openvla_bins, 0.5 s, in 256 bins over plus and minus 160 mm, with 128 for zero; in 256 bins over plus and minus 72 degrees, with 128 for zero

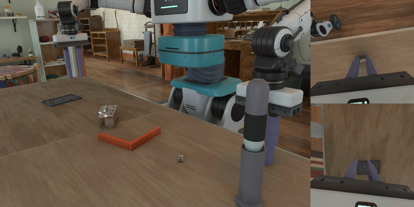R -335 -122 1095, 5 95 30, -81 21 -55, 35. L 248 122 604, 5 95 30, 59 22 -78, 23. Base. Camera 323, -5 -95 -30

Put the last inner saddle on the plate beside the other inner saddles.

128 128 128 128 128 128 69 110 96 128 129 143 133 0 128 128 128
